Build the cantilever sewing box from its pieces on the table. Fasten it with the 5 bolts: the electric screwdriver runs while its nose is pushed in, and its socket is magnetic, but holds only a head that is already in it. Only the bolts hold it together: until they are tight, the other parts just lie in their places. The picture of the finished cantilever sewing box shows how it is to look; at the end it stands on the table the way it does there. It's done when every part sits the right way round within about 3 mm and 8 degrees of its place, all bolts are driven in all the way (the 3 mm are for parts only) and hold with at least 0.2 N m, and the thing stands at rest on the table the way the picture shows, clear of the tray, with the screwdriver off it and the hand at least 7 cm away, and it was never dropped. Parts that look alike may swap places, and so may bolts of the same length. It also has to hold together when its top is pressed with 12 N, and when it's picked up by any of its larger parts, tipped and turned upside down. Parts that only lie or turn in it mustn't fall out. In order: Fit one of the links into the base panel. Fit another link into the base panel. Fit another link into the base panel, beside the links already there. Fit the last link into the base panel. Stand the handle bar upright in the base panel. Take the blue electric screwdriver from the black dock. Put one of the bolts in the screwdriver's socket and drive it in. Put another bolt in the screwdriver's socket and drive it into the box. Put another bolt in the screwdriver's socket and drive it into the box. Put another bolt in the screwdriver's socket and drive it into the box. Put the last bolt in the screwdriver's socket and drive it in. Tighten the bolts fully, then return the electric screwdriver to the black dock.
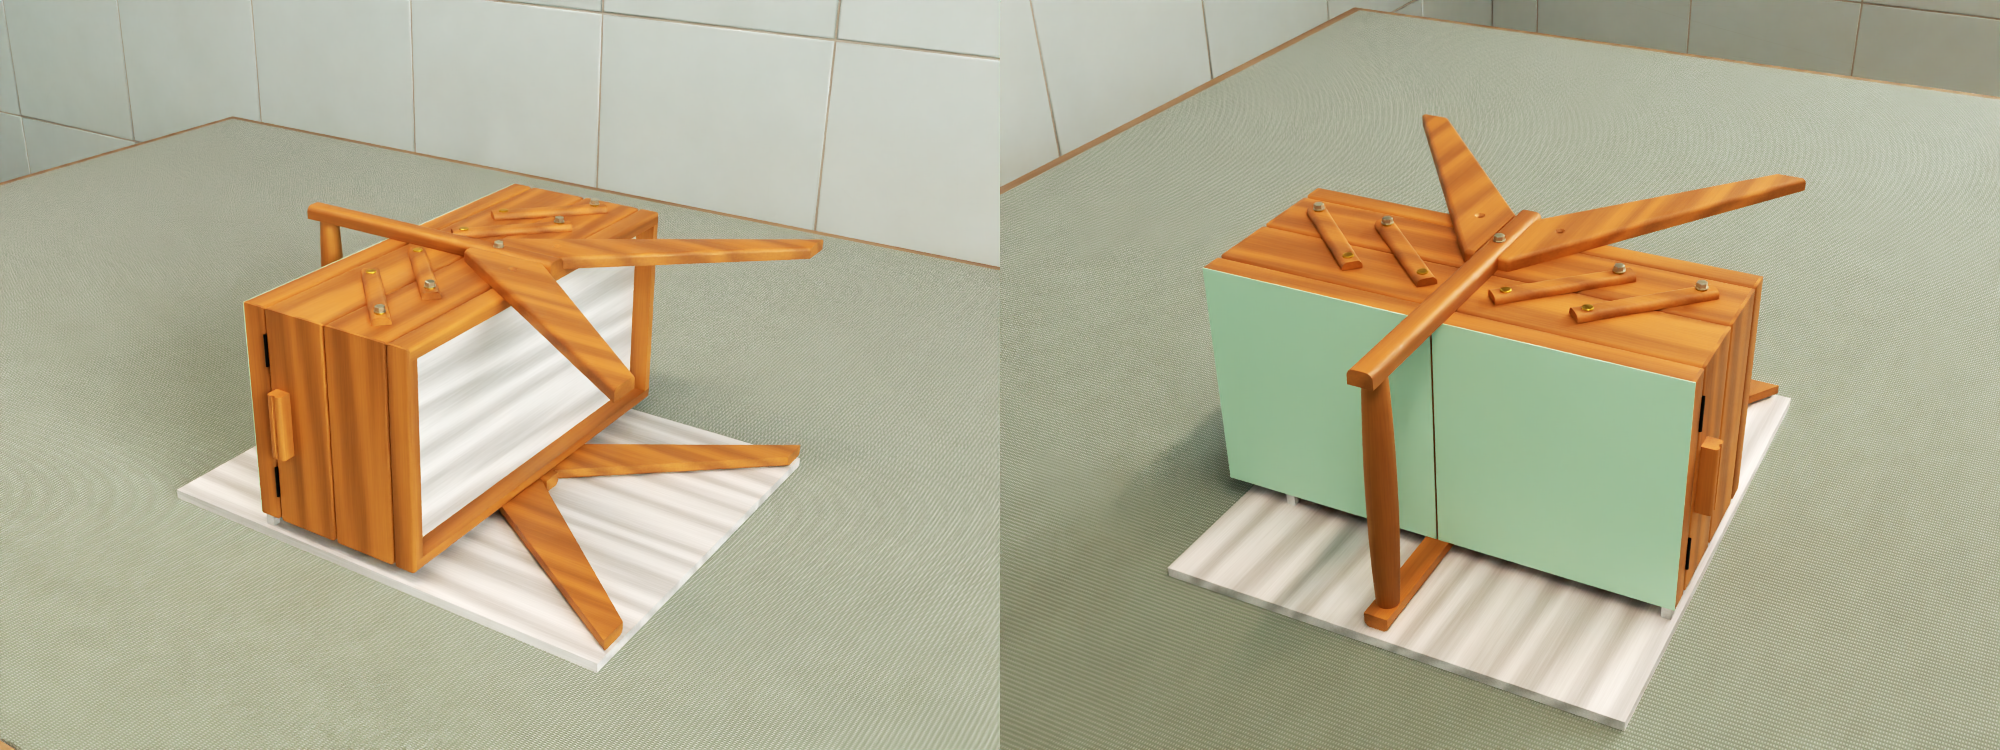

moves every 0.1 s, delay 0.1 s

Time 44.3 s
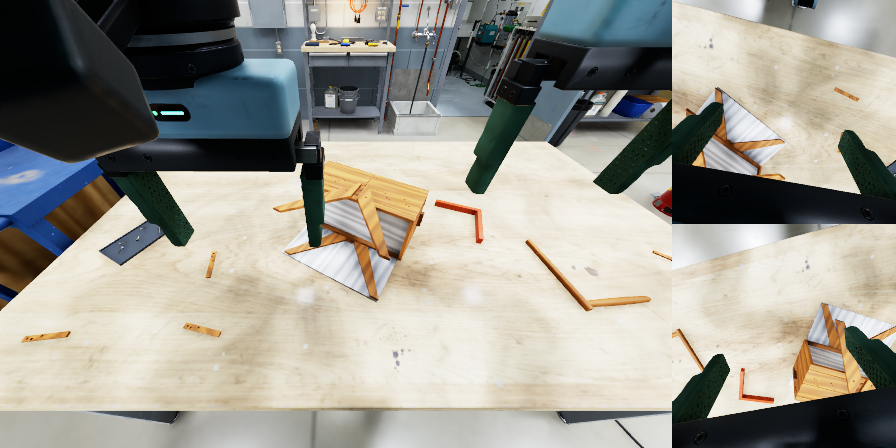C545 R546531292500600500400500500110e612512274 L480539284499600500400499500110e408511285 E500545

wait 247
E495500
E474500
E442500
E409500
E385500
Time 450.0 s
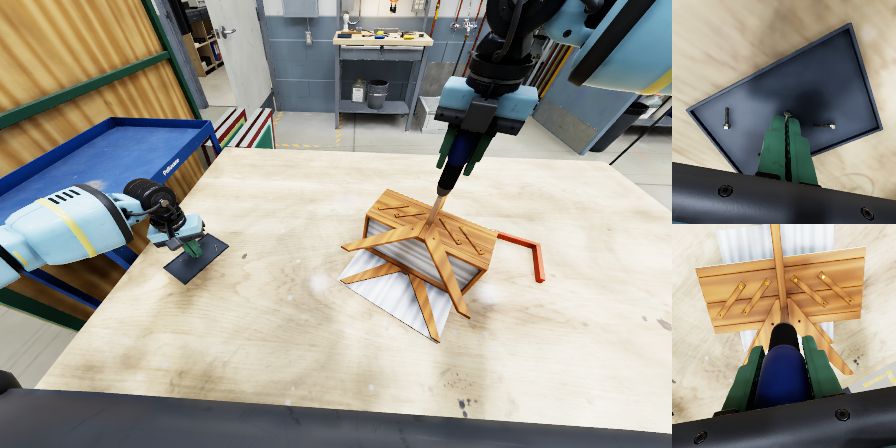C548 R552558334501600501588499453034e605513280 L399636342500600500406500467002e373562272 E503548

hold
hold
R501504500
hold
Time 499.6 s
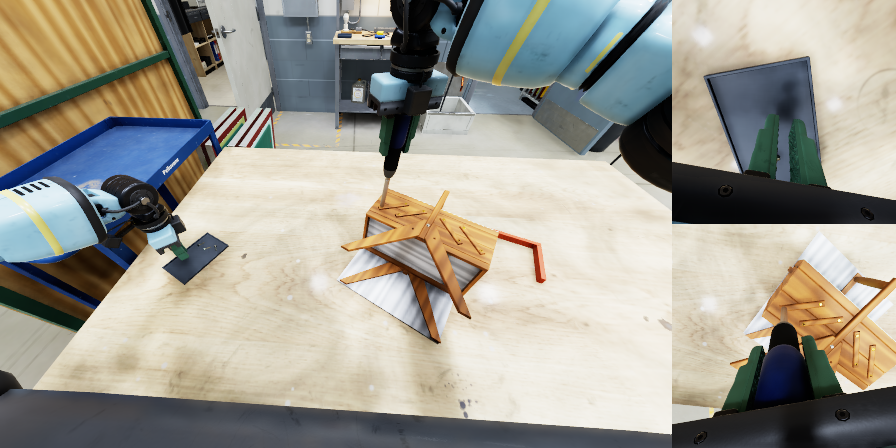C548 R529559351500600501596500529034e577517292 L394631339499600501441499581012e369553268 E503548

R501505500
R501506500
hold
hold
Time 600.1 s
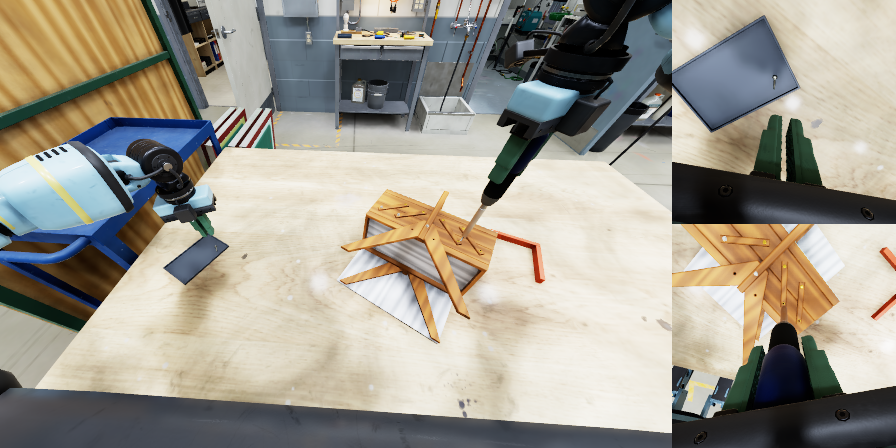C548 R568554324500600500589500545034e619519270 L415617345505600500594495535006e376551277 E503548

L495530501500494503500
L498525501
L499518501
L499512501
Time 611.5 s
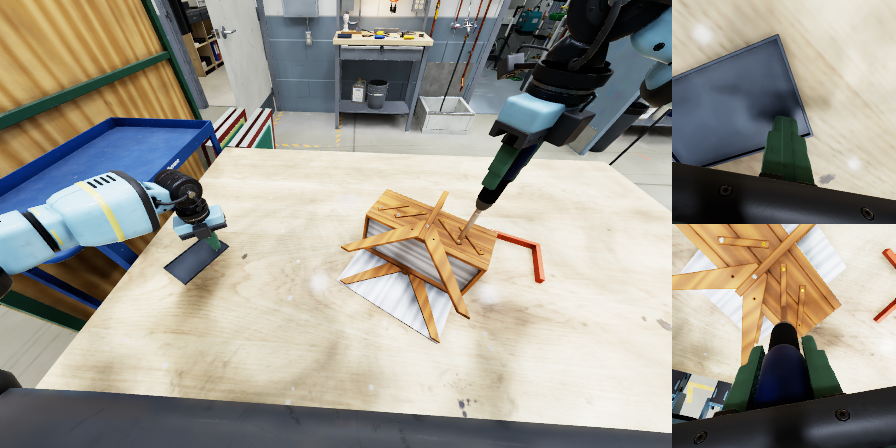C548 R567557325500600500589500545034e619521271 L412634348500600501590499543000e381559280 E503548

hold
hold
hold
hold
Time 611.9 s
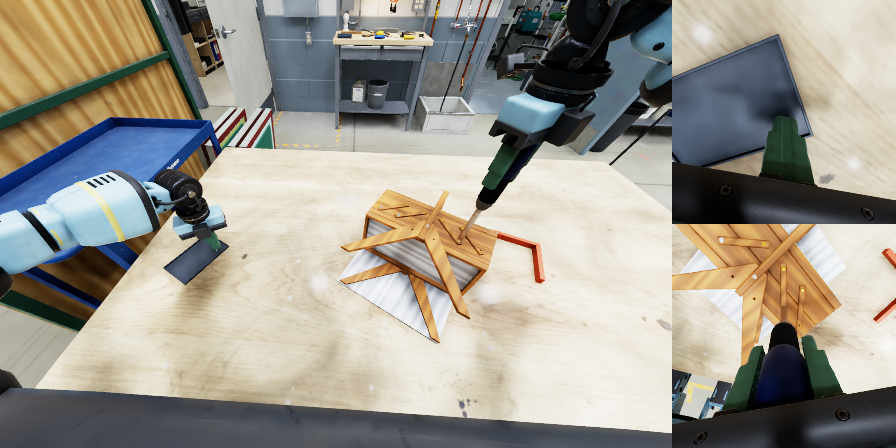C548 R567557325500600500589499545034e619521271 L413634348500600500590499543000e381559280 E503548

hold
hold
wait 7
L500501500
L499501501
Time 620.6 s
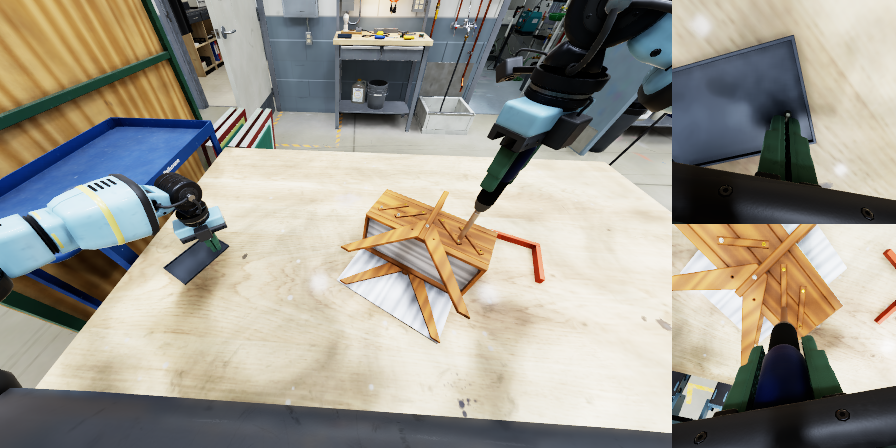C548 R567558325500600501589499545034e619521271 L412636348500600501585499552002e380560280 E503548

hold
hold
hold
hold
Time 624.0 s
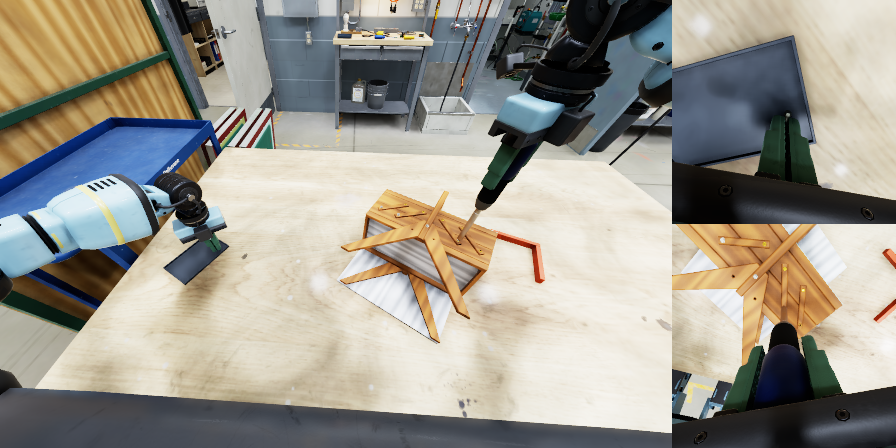C548 R567557325500600500589500545034e619521271 L412636348500600501585499552002e380560280 E503548

R500501500
R500499500 L500500500
hold
hold
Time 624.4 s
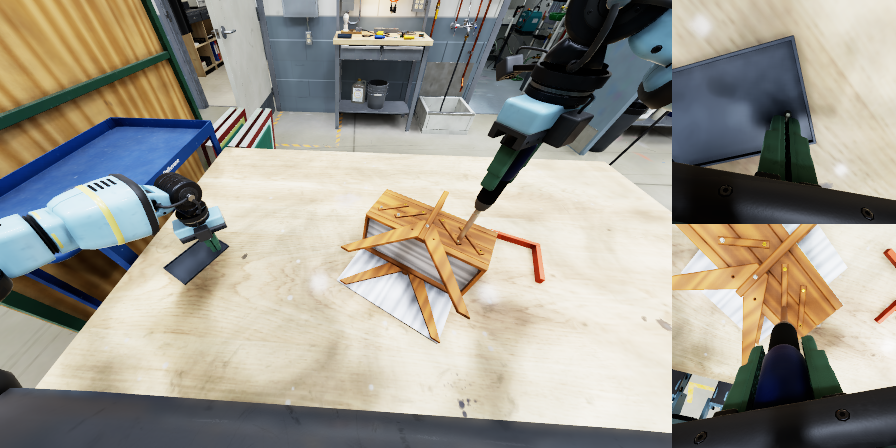C548 R567558325500600500589500545034e619521271 L412636347500600501585499552002e380560280 E503548

hold
hold
hold
hold
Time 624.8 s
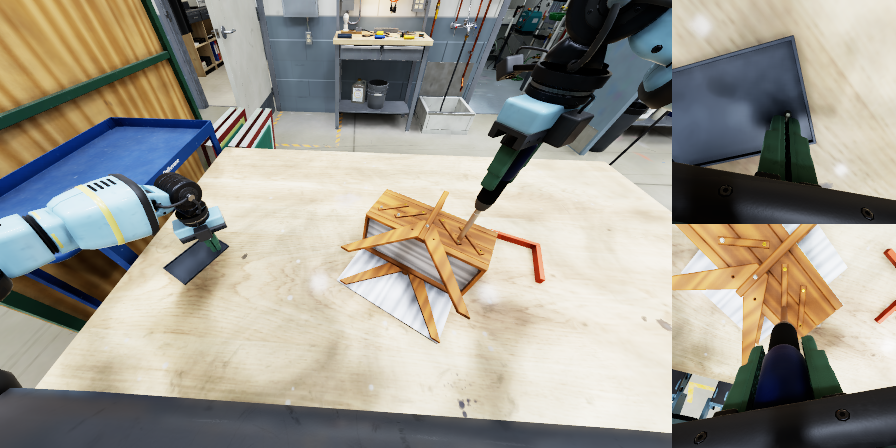C548 R567558325500600500589500545034e619521271 L412636347500600501585499552002e380560280 E503548

hold
hold
hold
hold
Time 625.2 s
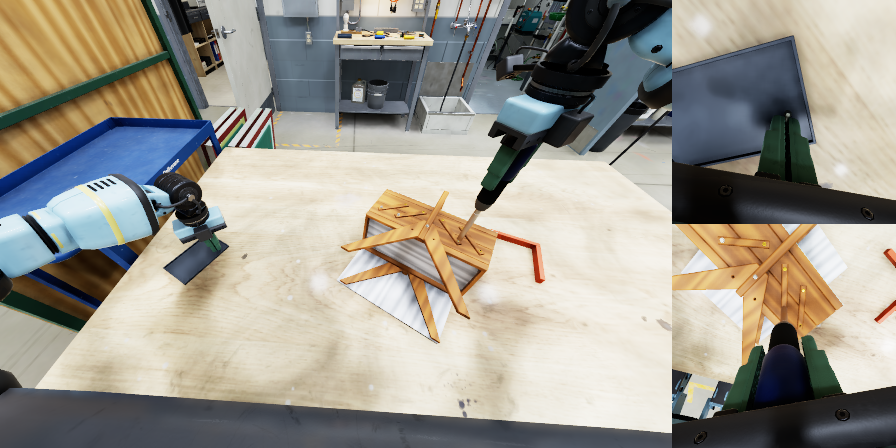C548 R567558325500600500589500545034e619521271 L412636347500600501585499552002e380560280 E503548

hold
hold
hold
hold
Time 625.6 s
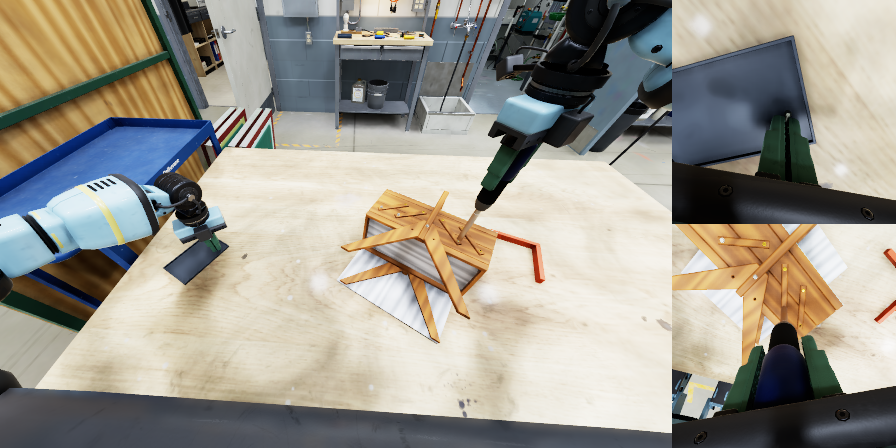C548 R567558325500600500589500545034e619521271 L412636347500600501585499552002e380560280 E503548

hold
hold
hold
R500500500
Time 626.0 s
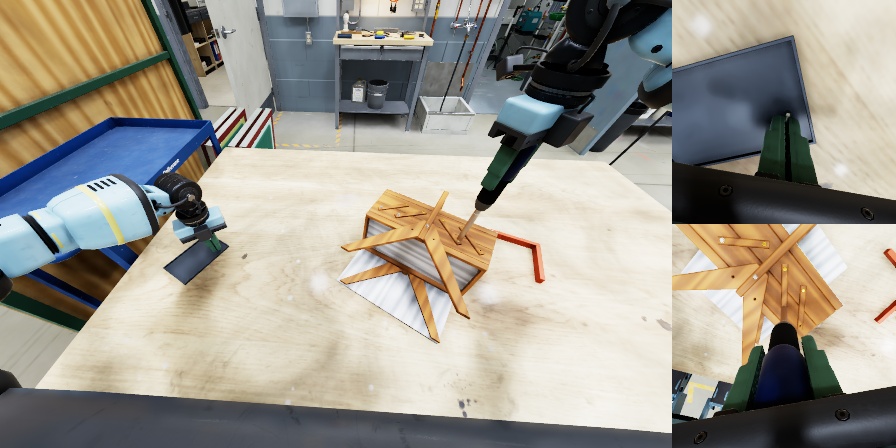C548 R567558325500600500589500545034e619521271 L412636347500600501585499552002e380560280 E503548

hold
R500501499
hold
R501501500
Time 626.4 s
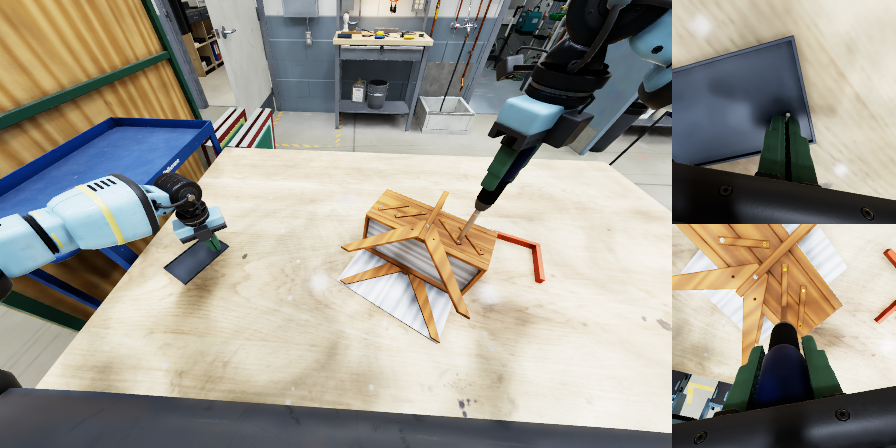C548 R567558325500600501589499545034e619521271 L412636348500600501585499552002e380560280 E503548

hold
R501502501
R500502501500500499500
hold
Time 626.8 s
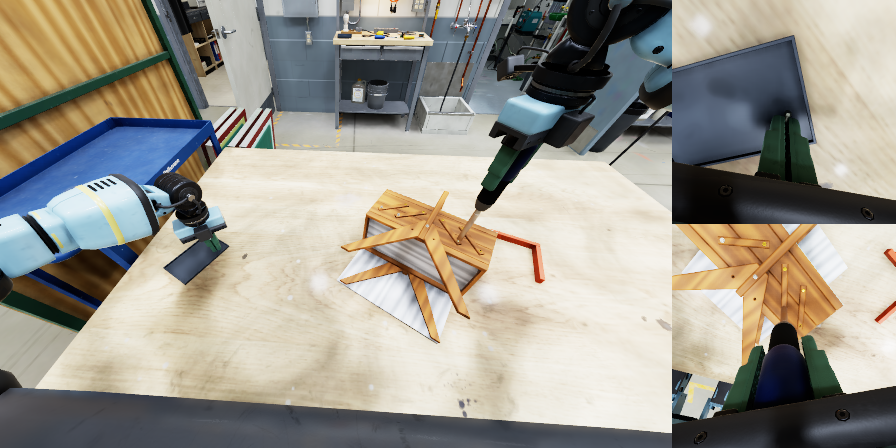C548 R567558325500600500589500545034e619521271 L412636348500600501585499552002e380560280 E503548

R500503500
R501503500
R501504500
hold
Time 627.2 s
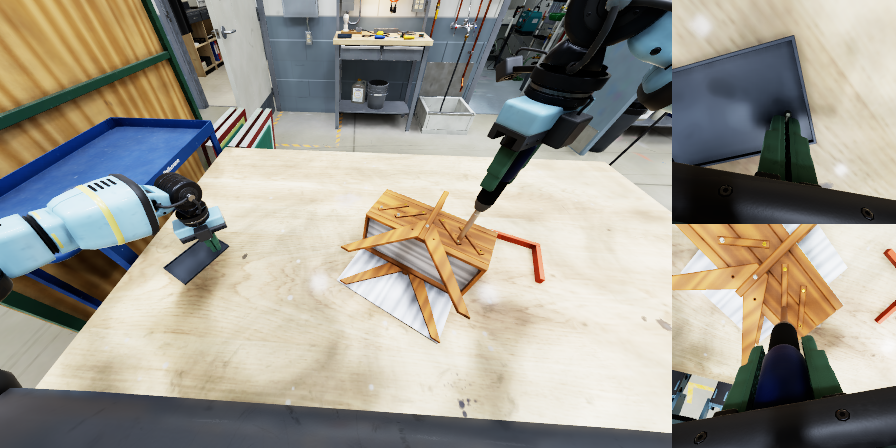C548 R567558325500600501589500545034e619521271 L412636348500600501585499552002e380560280 E503548

hold
hold
R501504500
hold
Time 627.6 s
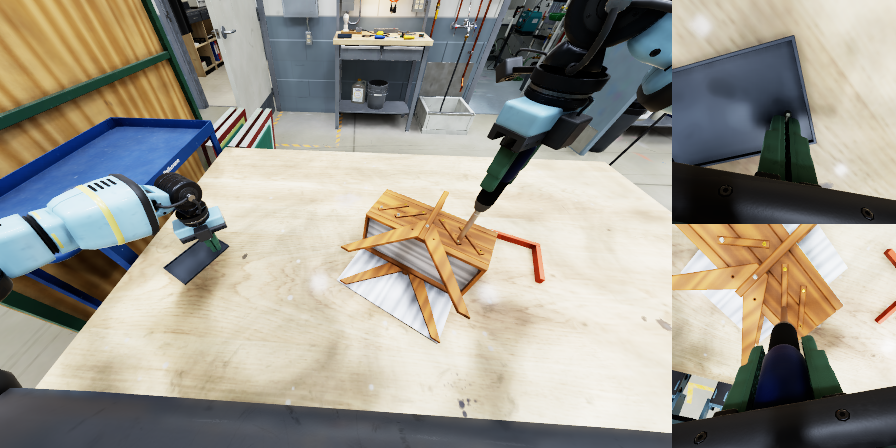C548 R567558325500600501589500545034e619521271 L412636348500600501585499552002e380560280 E503548

R501504501
hold
hold
R500504500
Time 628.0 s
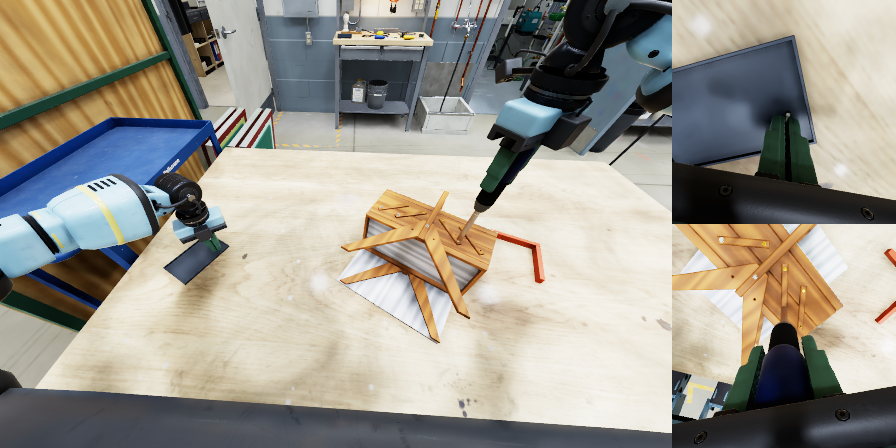C548 R567559325500600500589500545034e619522271 L412636348500600501585499552002e380560280 E503548

hold
hold
hold
R500504501
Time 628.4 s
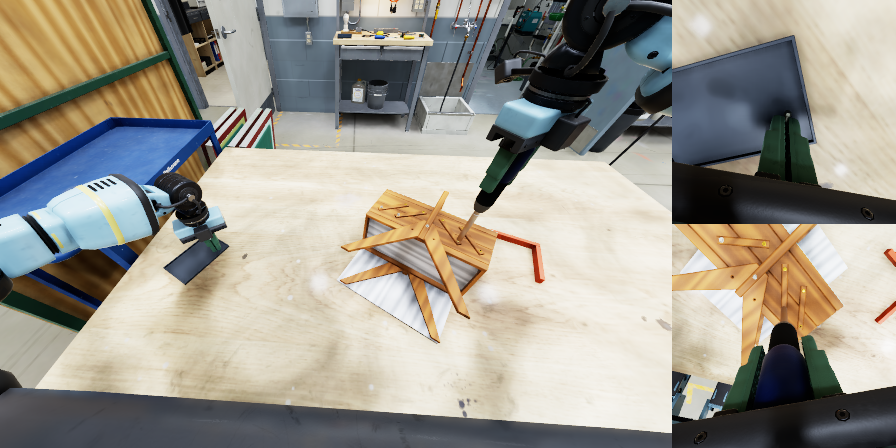C548 R567559325500600501589499545034e619522271 L412636348500600501585499552002e380560280 E503548

hold
R500504500
hold
hold
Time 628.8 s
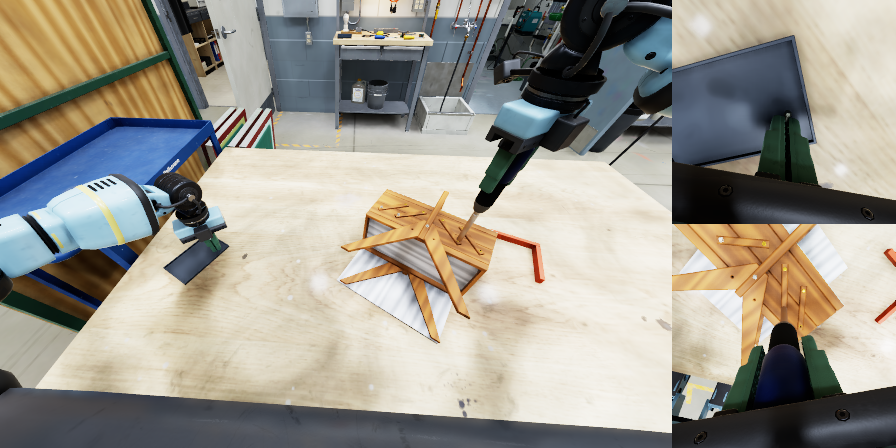C548 R567559325501600501589499545034e619522271 L412636348500600501585499552002e380560280 E503548

R501503500
hold
hold
hold
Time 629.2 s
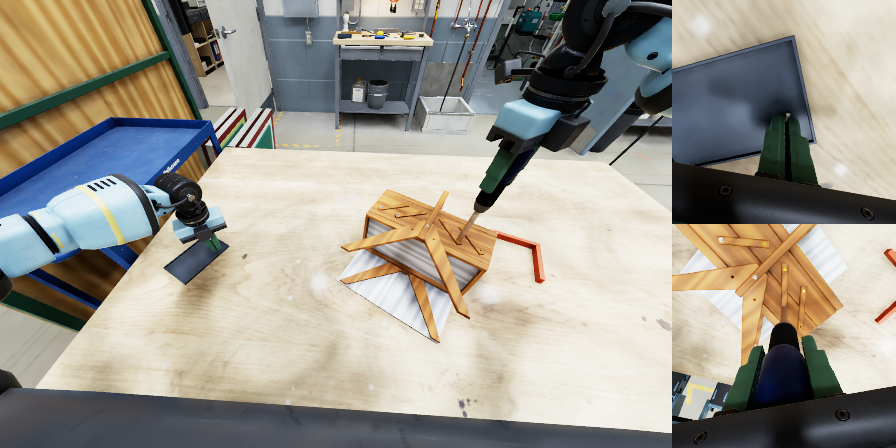C548 R567559325500600501589499545034e619522271 L412636348500600501585499552002e380560280 E503548

hold
hold
hold
hold
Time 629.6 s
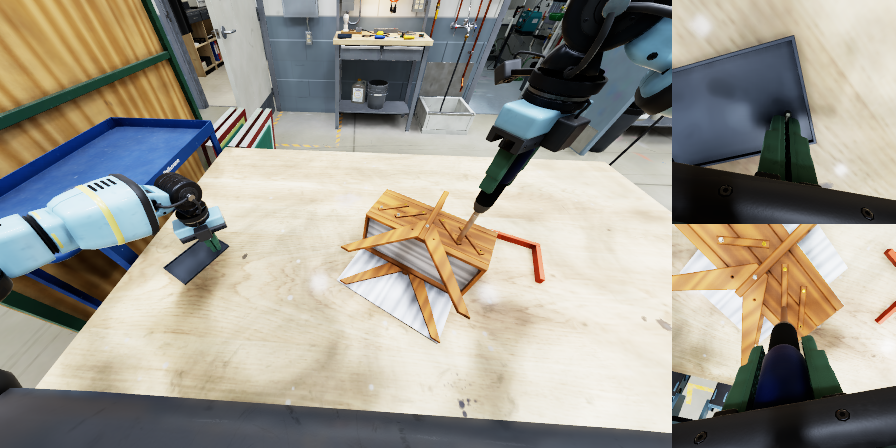C548 R567559325500600501589499545034e619522271 L412636348500600501585499552002e380560280 E503548

hold
hold
hold
hold
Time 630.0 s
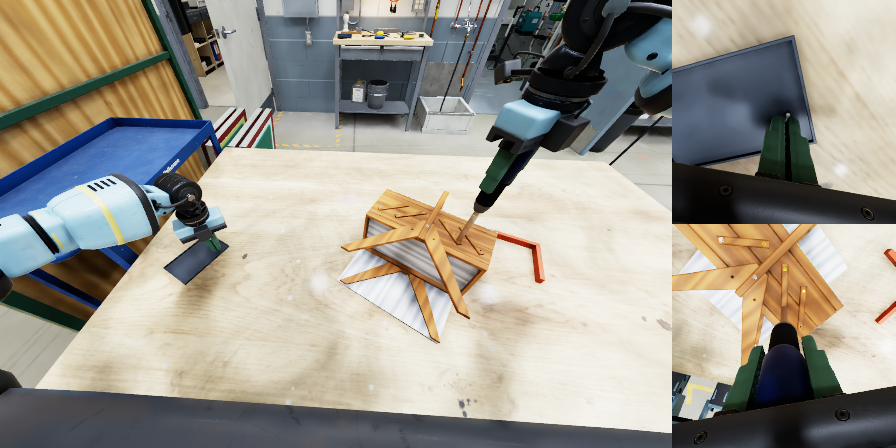C548 R567559325500600501589499545034e619522271 L412636348500600501585499552002e380560280 E503548

hold
hold
hold
hold
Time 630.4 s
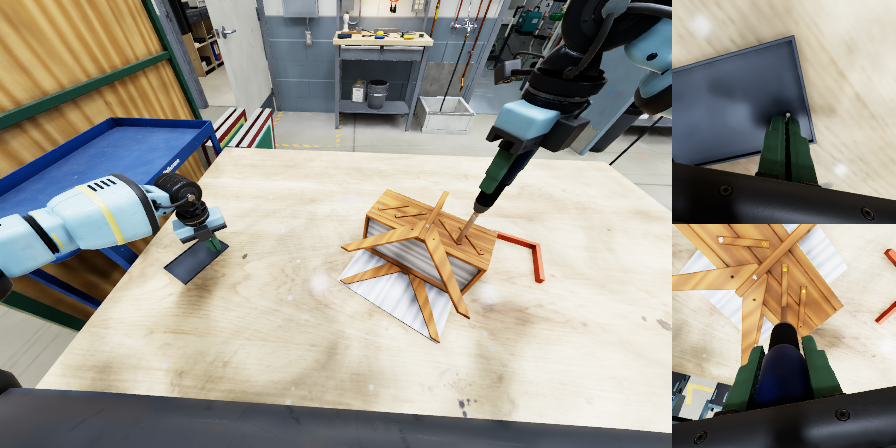C548 R567559325500600501589499545034e619522271 L412636348500600501585499552002e380560280 E503548

hold
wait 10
R501503500
R500505500
R500506500
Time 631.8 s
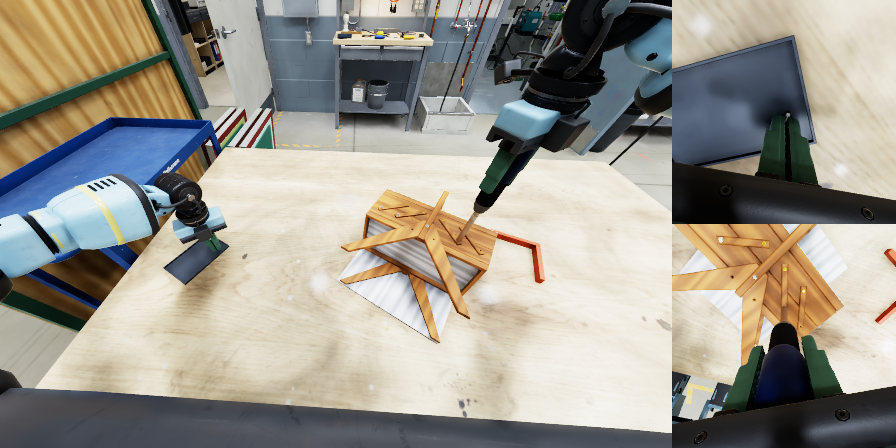C548 R567559325500600501589499545034e619522271 L412636348500600501585499552002e380560280 E503548

R501506501
hold
hold
hold
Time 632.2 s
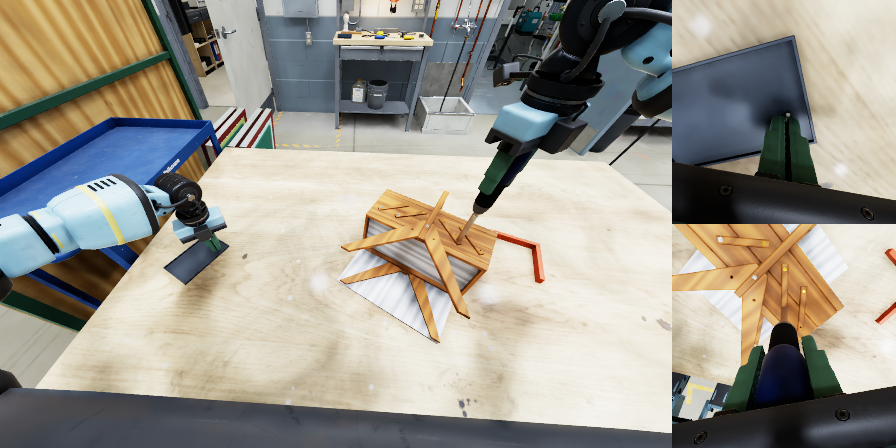C548 R567560325500600501589500545034e619522271 L412636348500600501585499552002e380560280 E503548

hold
hold
hold
hold
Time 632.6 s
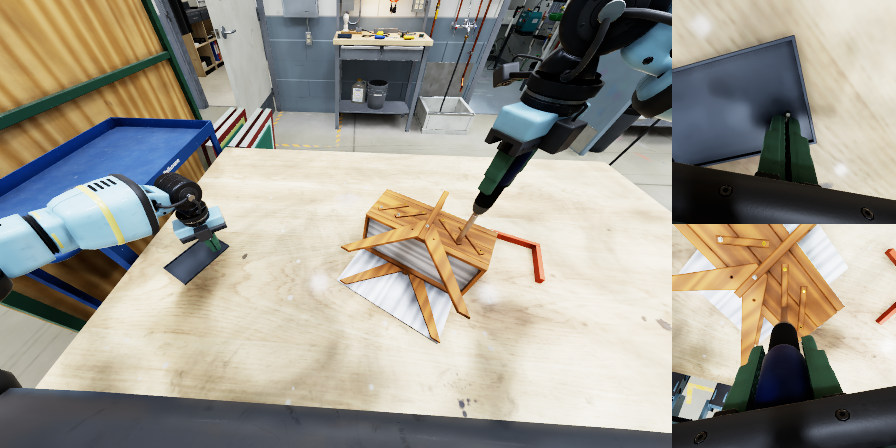C548 R567560325500600501589500545034e619522271 L412636348500600501585499552002e380560280 E503548

hold
hold
R500505501
hold
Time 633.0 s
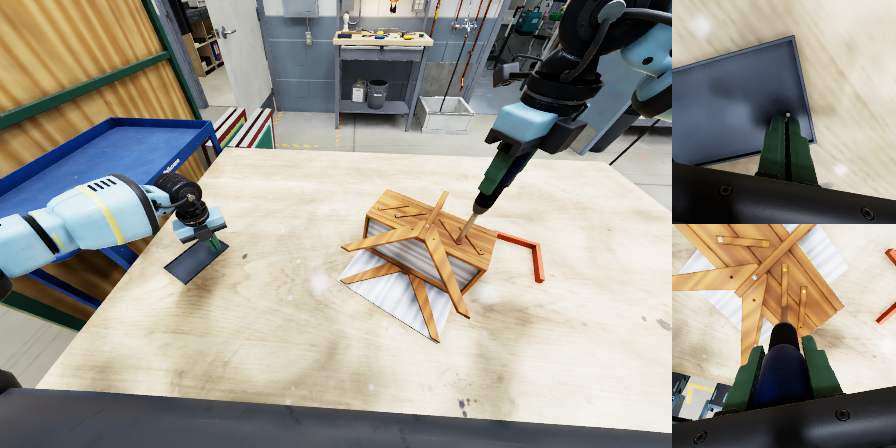C548 R567560325500600501589500545034e619522271 L412636348500600501585499552002e380560280 E503548

hold
hold
hold
R501504500
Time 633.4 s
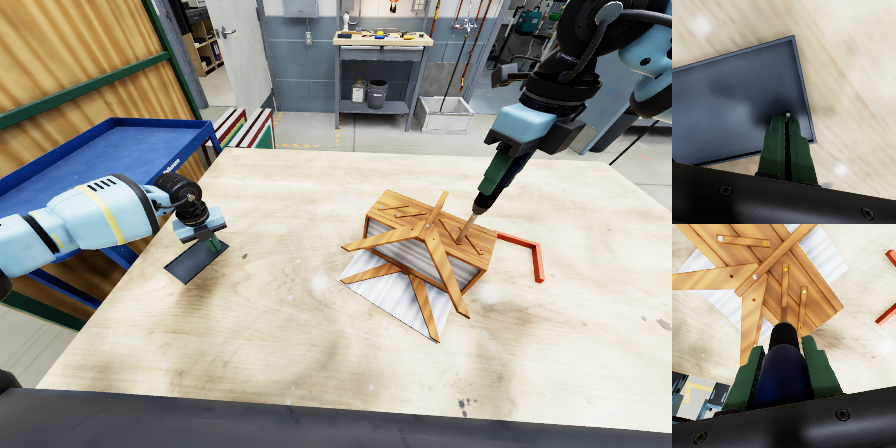C548 R567560325501600500589499546034e619522272 L412636348500600501585499552002e380560280 E503548

hold
hold
hold
R501505501
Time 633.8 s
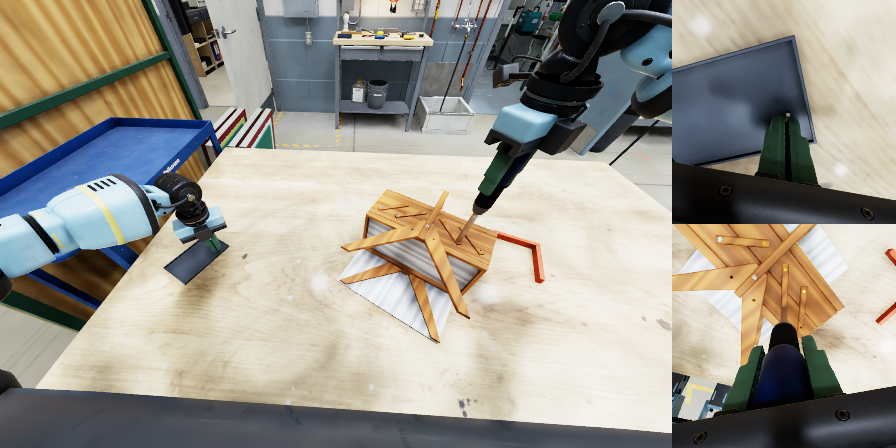C548 R567560325500600501589499545034e620522271 L412636348500600501585499552002e380560280 E503548

hold
hold
R501505500
hold
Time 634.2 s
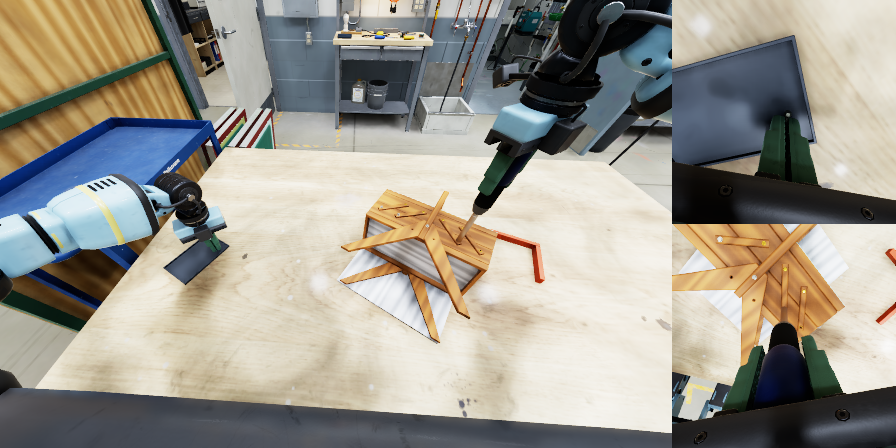C548 R567560325500600501589500545034e620522271 L412636348500600501585499552002e380560280 E503548

hold
hold
hold
hold
